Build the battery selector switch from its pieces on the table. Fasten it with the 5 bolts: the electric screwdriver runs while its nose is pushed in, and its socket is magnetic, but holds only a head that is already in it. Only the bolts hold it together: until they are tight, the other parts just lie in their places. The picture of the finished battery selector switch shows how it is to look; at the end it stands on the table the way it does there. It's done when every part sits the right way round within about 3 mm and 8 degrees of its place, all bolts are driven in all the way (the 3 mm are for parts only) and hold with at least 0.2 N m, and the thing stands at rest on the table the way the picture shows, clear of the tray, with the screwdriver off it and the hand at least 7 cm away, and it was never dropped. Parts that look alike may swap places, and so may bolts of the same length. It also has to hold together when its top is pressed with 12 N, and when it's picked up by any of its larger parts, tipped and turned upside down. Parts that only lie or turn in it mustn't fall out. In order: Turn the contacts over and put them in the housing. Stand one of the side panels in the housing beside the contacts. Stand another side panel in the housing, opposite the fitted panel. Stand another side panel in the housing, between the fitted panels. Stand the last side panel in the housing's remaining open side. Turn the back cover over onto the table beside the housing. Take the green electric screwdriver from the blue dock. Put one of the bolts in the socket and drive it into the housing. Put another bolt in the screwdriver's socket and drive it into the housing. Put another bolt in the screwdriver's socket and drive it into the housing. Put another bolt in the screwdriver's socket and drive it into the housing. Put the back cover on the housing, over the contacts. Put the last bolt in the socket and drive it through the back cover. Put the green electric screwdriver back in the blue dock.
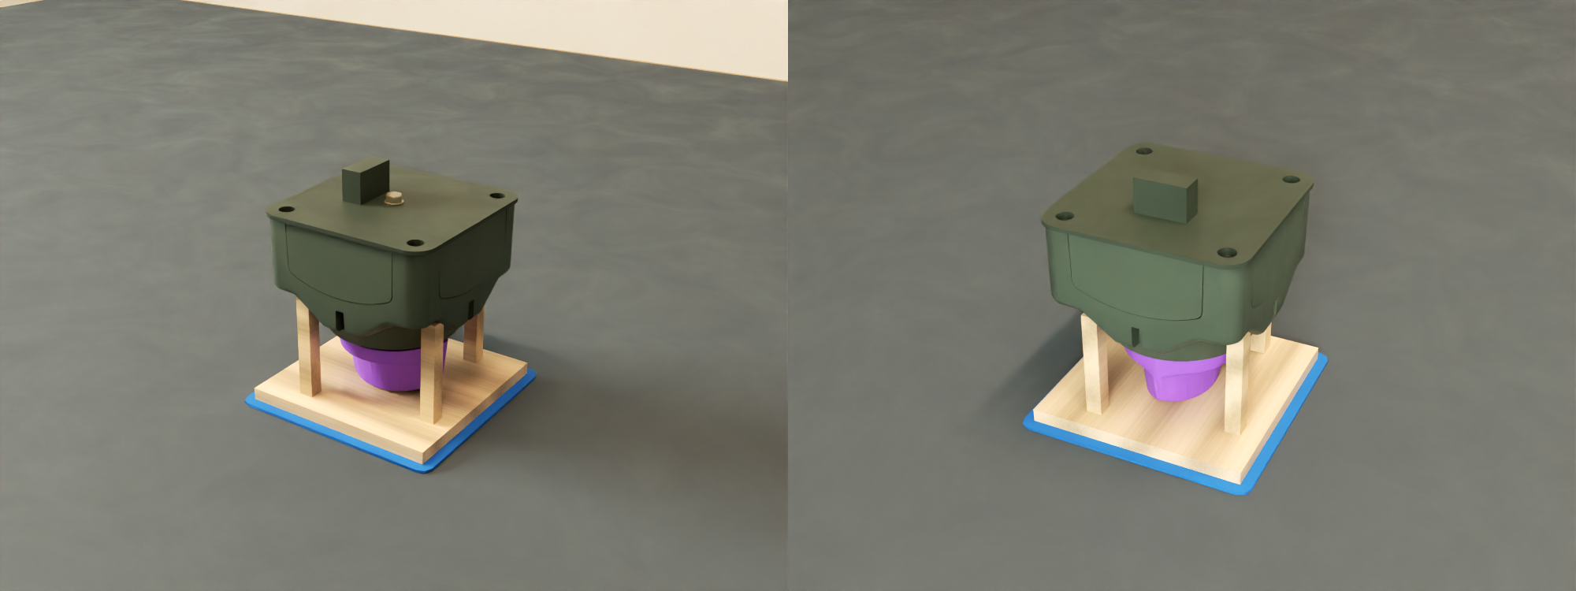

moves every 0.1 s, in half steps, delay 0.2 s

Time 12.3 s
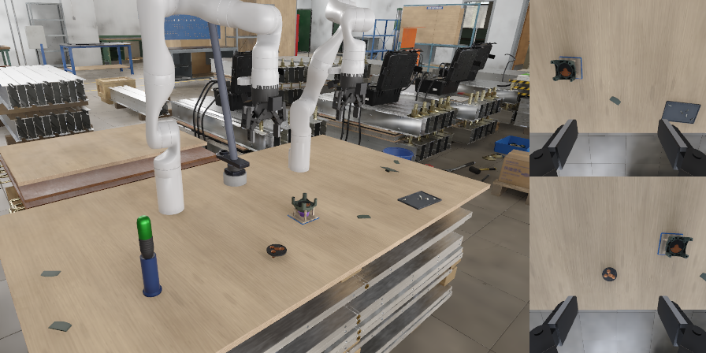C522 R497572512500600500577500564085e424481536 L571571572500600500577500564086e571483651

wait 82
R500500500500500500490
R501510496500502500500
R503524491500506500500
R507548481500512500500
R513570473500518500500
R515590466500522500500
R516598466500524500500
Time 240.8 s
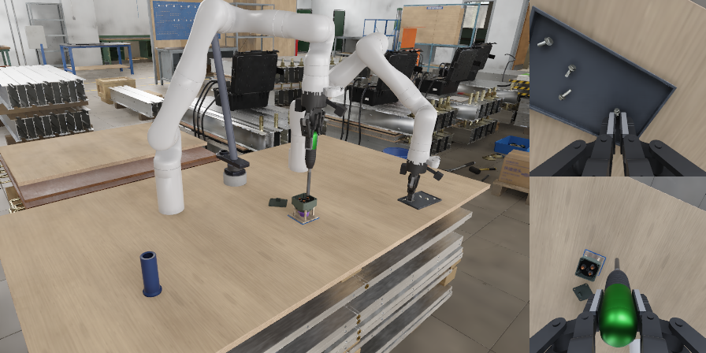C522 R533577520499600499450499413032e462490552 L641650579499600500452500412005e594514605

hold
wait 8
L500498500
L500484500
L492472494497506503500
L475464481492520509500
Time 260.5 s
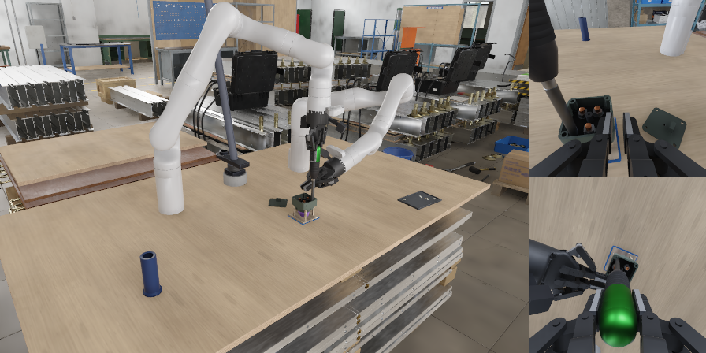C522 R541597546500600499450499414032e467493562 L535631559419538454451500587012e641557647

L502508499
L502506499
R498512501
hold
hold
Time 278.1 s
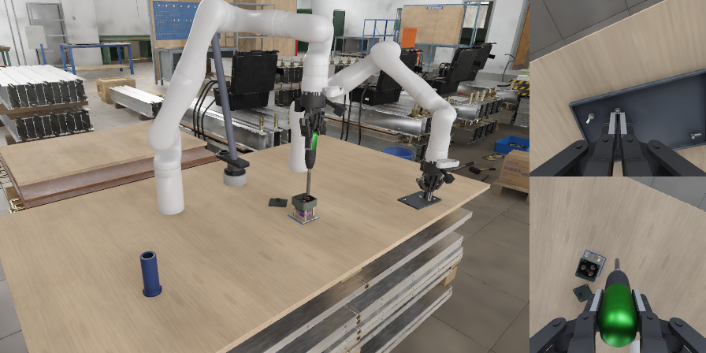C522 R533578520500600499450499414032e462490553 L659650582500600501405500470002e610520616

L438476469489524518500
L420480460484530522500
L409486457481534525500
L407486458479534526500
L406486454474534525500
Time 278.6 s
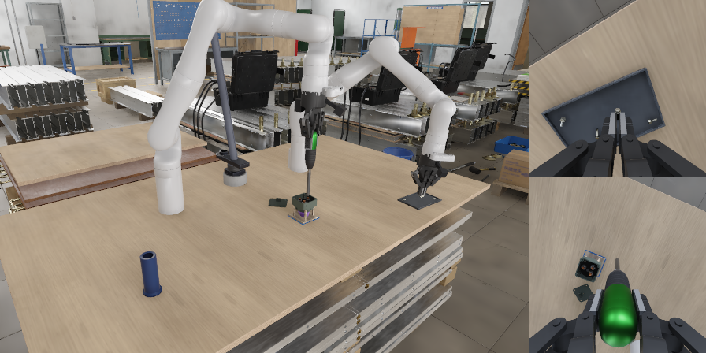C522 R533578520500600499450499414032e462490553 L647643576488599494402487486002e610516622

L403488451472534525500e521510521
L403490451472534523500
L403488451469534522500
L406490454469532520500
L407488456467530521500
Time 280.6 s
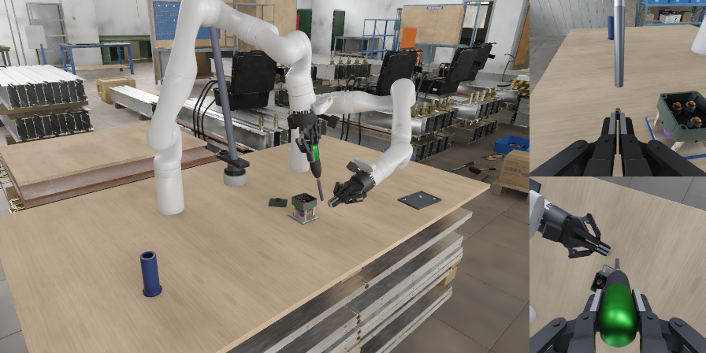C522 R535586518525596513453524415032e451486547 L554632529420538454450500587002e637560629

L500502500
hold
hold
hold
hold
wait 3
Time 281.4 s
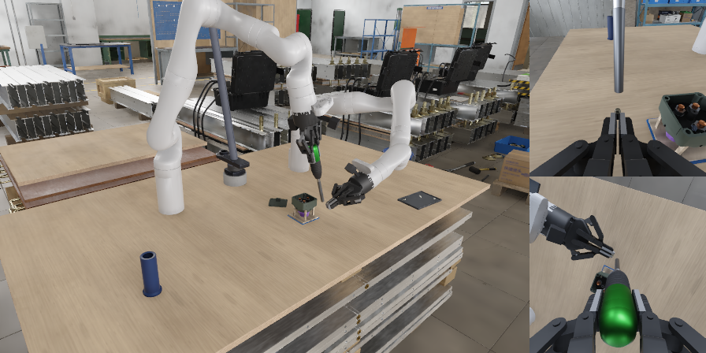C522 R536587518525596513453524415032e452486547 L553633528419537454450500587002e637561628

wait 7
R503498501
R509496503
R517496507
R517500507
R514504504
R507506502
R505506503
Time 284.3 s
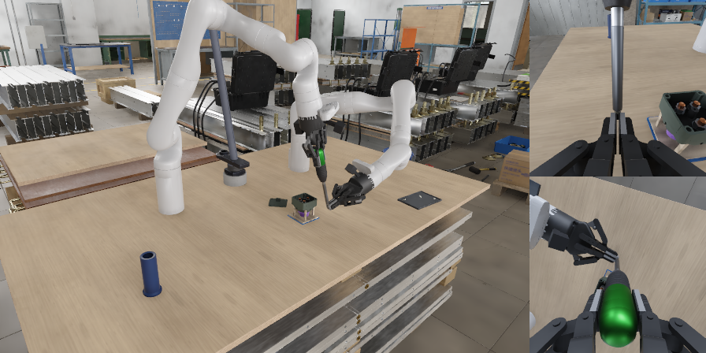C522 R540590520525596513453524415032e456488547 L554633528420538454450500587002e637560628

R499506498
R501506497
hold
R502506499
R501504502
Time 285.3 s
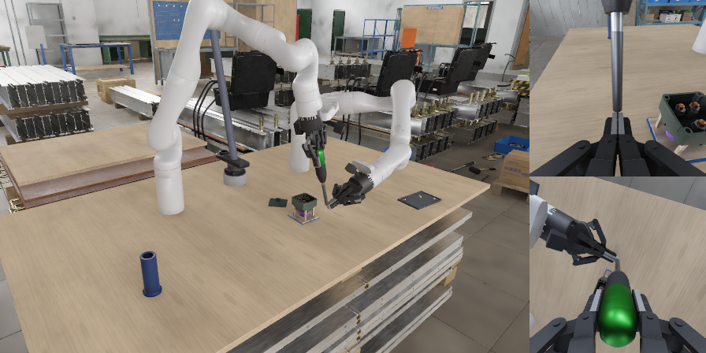C522 R540590520525596513453523415032e456487547 L553633528420538454450500587000e637560628

hold
hold
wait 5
L500500500500500500514
L500500500500500500506
hold
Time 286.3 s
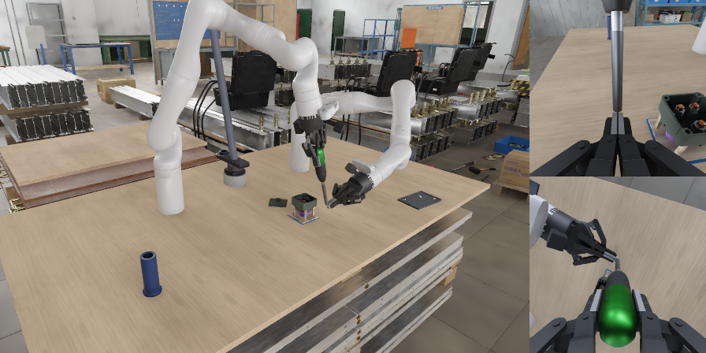C522 R540590520525596512453523415032e456487547 L553633528419537454450500587000e637560628

hold
L500502500
hold
hold
hold
hold
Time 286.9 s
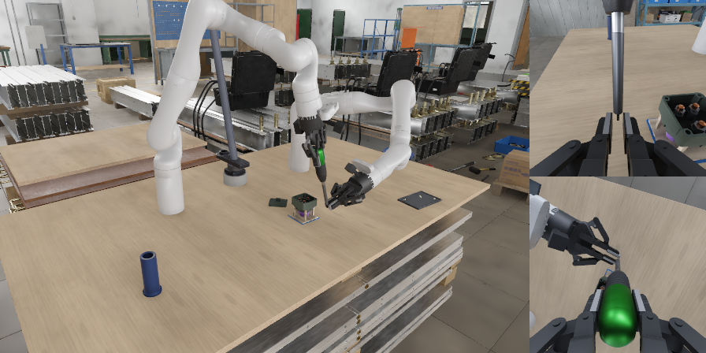C522 R540590520525596513453524415032e456487547 L553633528419537454451500587012e637561628

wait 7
R497490499
R495478497
R487474512497500503500 L507496502
R477482541493500511500 L515492508
R471492574491500518500 L527488519
R465498590488500523500 L533482532
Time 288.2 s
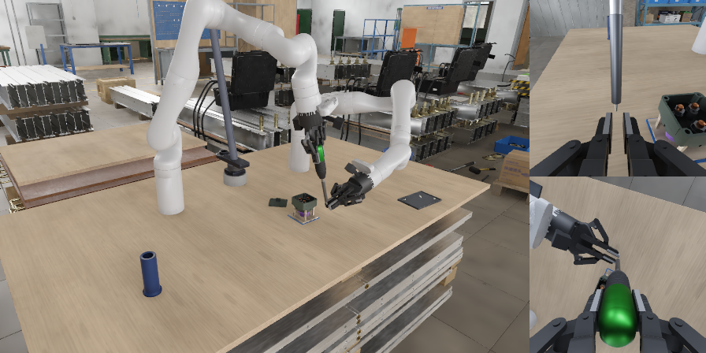C522 R539587520524596512452523415032e454486548 L553632528419537454451500587012e637560628

R463504595487500525500 L524482545
R463504591486500523500 L505488555
R473506567491500518500 L483498560
R483512541495500512500 L477502560
R491512518 L476504549
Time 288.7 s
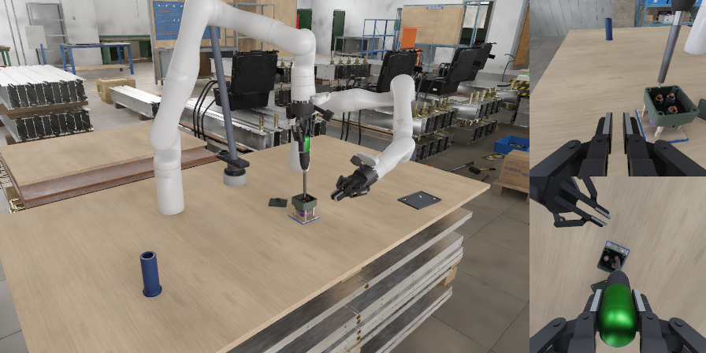C522 R529587542506600501449504414032e451485559 L558629538419537454451500587012e639556638

L483502533
L491500518
hold
hold
hold
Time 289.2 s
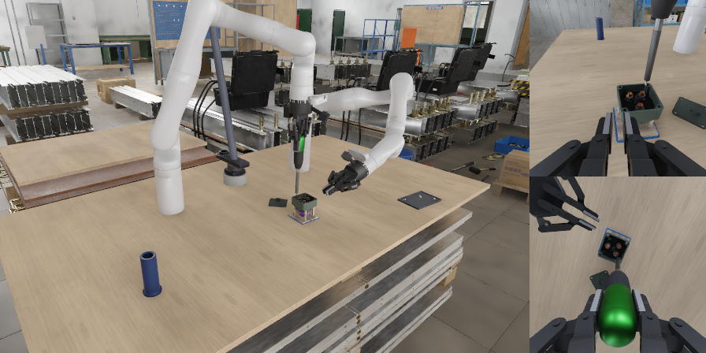C522 R527589548501600499449500414032e452485562 L553629549420537454450500587012e640556647

hold
hold
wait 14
R503504501
R503510501
R502516499
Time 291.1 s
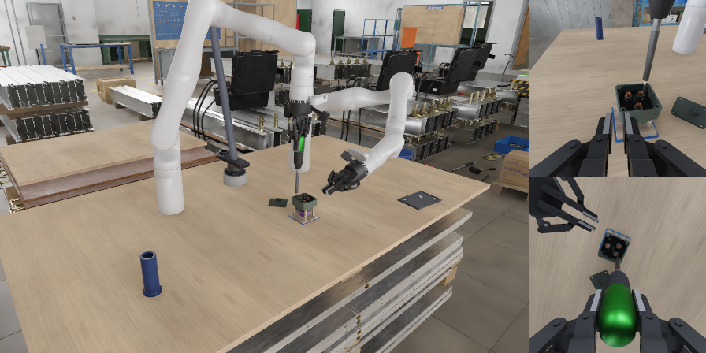C522 R527589548501600499449500414032e452485562 L553629549419537454450500587012e640556647

R499516498
R499514498
R500510500e504502507
R500506500
R500506500
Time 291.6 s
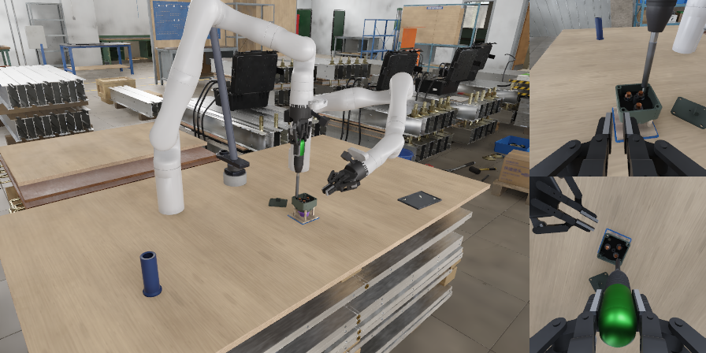C522 R527592548501600499449500414032e454486562 L553629549419537454450500587012e640556647

R500504500
R498504501
R499502498
R501500497
R504498499
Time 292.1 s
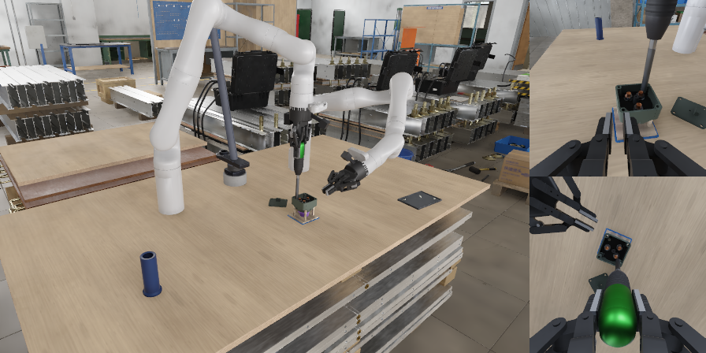C522 R527595548501600499449500414032e455486563 L553629549419537454450500587012e640556647

R503498501
R501498504
R499498504
R497500503499500498500
R496500501
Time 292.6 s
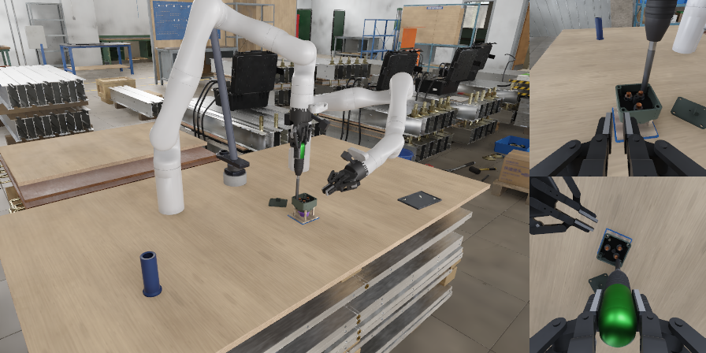C522 R528595548500600499449500414032e455487563 L553629549419537454450500587012e640556647

R496498499
R497496497
R499496496
R503498495
hold
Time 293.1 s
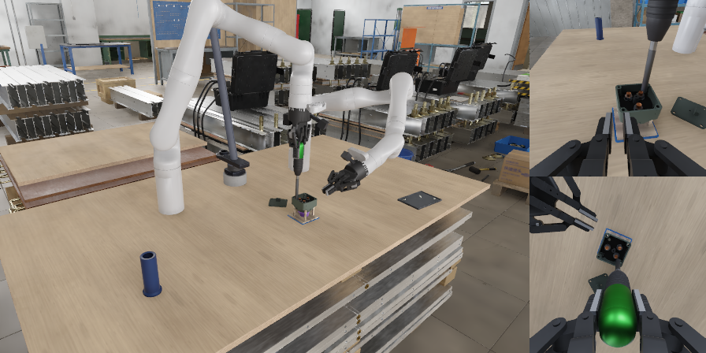C522 R527595548502600499449500414032e454486563 L553629549419537454450500587012e640556647

R504500499
hold
R501500502
R499502503
R498502501
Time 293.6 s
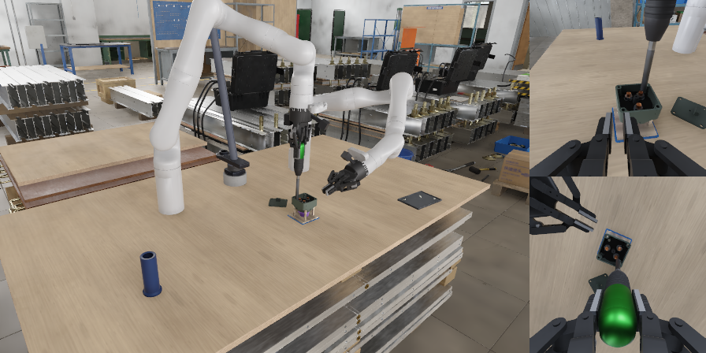C522 R527595547501600499449500414032e455486562 L553629549419537454450500587012e640556647

R498500501
hold
hold
hold
hold
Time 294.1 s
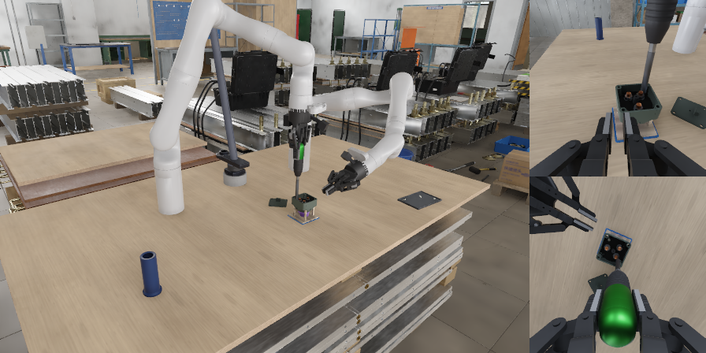C522 R527596548501600499449500414032e454486562 L553629549419537454450500587012e640556647

hold
R500502500 L492502496
R500506500 L484502490
R500508500 L474500485e494500475
R500510500 L471500482
R500514500 L472502484
R500514500 L480506489
R500514500 L488508495
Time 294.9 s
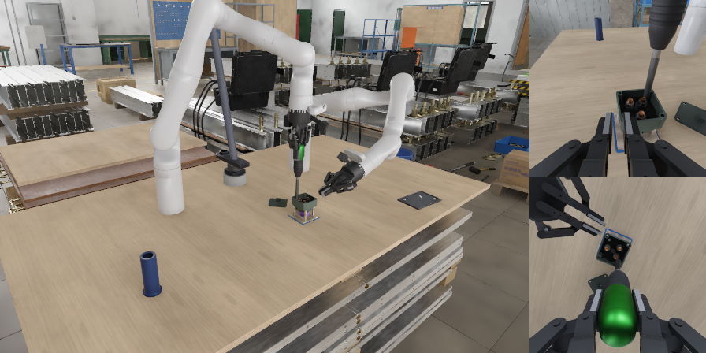C522 R527597548501600499449500414032e455486563 L549629546419537454451500587012e640556642

L493510498
L499510498
L500510500
hold
hold
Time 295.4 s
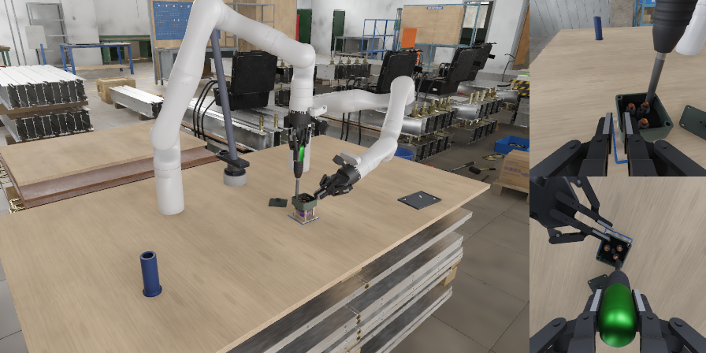C522 R527597548501600499449500414032e455487562 L546632544419537454451500587012e640559639

hold
R500512500
hold
hold
hold
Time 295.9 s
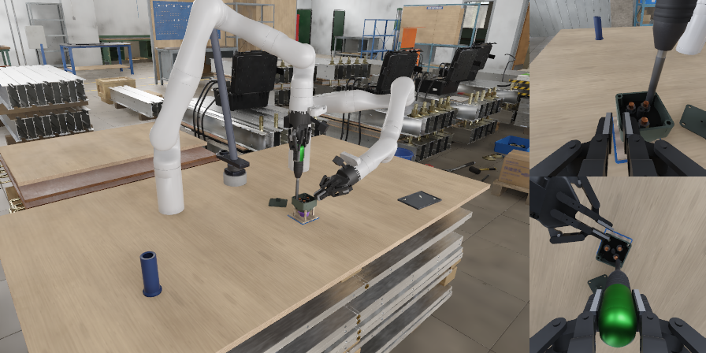C522 R527597548501600499449500414032e456487562 L546632544419537454450500587012e640559639

hold
hold
hold
hold
R497510499
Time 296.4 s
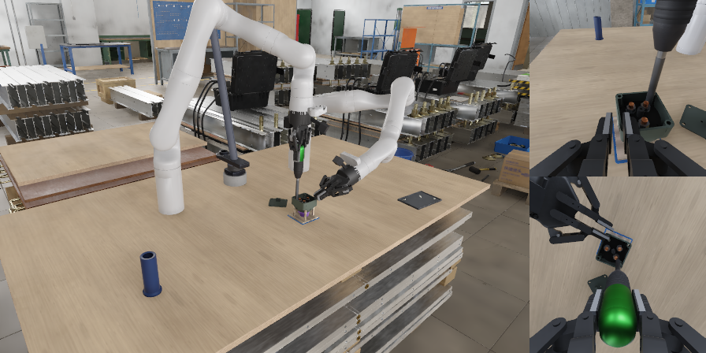C522 R527598548501600499449500414032e456487562 L546632544419537454450500587012e640559639

hold
hold
R500510500
hold
hold
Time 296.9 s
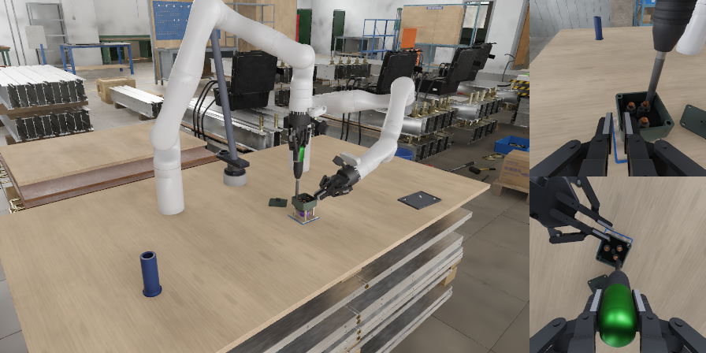C522 R527598548501600499449500414032e455487562 L546632544419537454450500587012e640559639

hold
R500510500
R500512500
hold
hold
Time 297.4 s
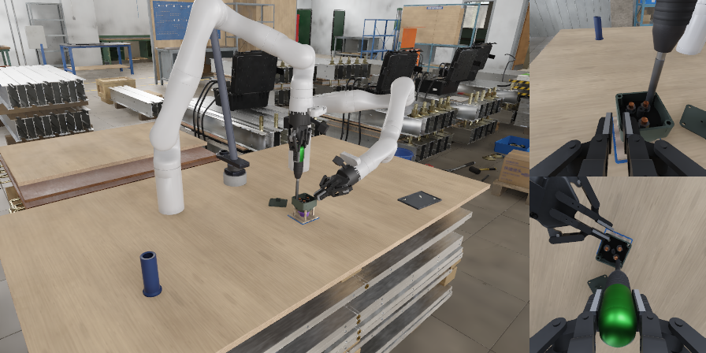C522 R527598548501600499449500414032e456487562 L546632544419537454450500587012e640559639

hold
hold
hold
hold
hold
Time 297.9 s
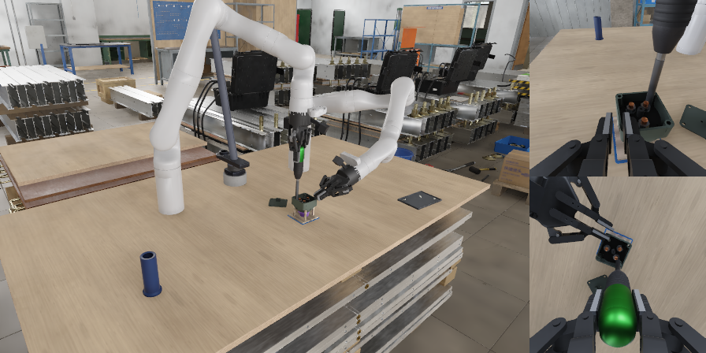C522 R527598548501600499450500414032e456487562 L546632544419537454450500587012e640559639

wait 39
R498506501
R498498501
R498486501
R498478501
R498460501 L501496502
R500446500 L503486503
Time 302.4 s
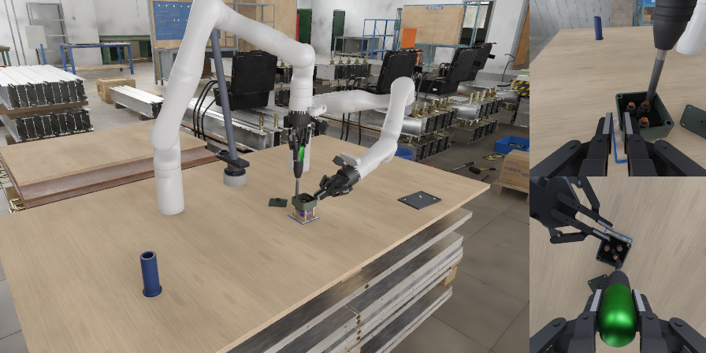C522 R527597548501600499449500414032e455486562 L546632544419537454450500587012e640559639

R503444489 L520474511
R509444468 L547468523504498499500
R514454439 L563474528515494502496
R520470416 L561484527530488508500
R519480406 L553496523541482510500
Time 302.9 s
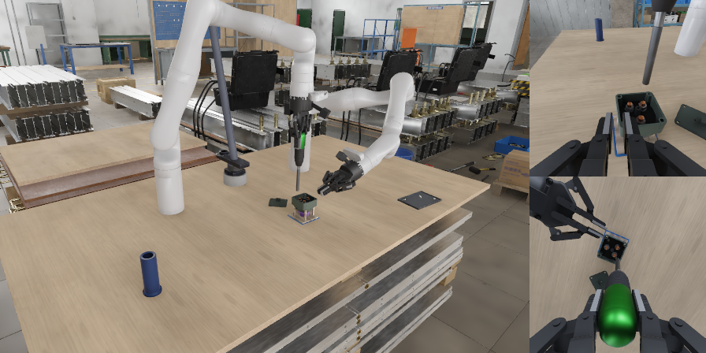C522 R527586546501600499449500414032e452485561 L549629546420538454450500587012e639554644

R516482411 L547502517545478511500
R512482429 L540506513547478510500
R508490451 L538508513547476510500
R506494473 L540508515545474509500
L538508515544474507500
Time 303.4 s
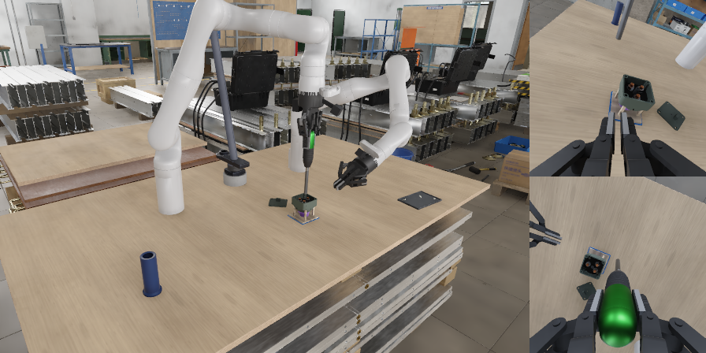C522 R532578523501600499449500414032e459488553 L564626553424547456438466571006e633537646

L540506513544474507500
L541506510542472508500
R501498502500498500500 L539506511542472508500
L540506513542470508500
L542506512542468506500
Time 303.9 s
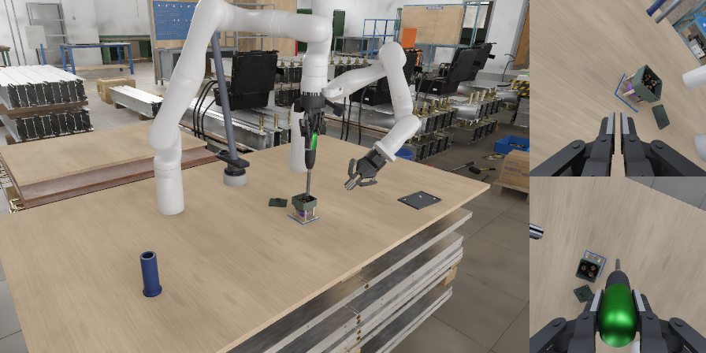C522 R533578520501600499449500414032e460489552 L575628557430558459429438534006e625524642

L540508515542468506500
L540506513539468505500
L542508514539466505500
L540506515537466505500
L540506513537464505500
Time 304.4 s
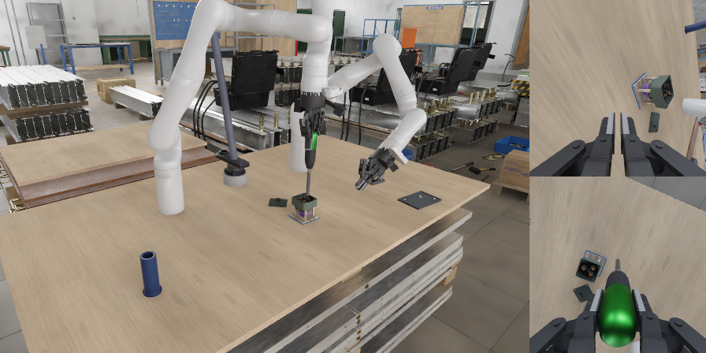C522 R533578520501600499450500413032e461489552 L585629560437568463431429487006e616516636

L542506512537462503500
L540506515537462503500
L542506514534462502500
L542504512534462502500
L540504513532460503500
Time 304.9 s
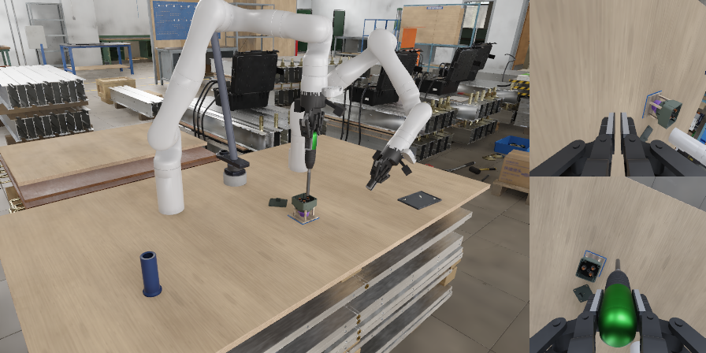C522 R533578520501600499450500413032e461489552 L596631564445577468448438442006e609511631

L538508515532458503500
L540508515532458501500
L540506513532460501500
L542508514529458499500
L542508514527456500500
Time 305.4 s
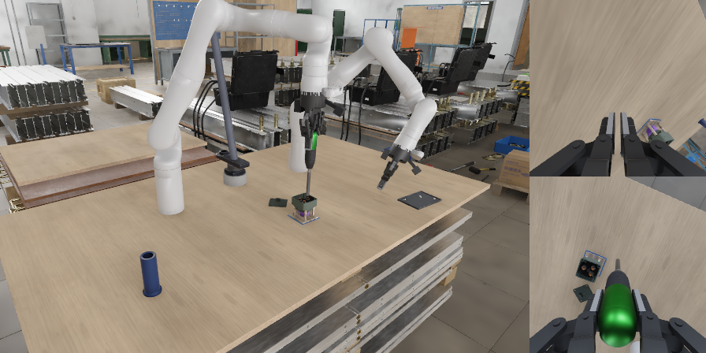C522 R533578520501600499450500413032e461489552 L607633568453584472478459412006e604508626

L540506515527456498500
L540506515527456498500
L540506513527454498500
L540508515525454499500
L540508515522454497500
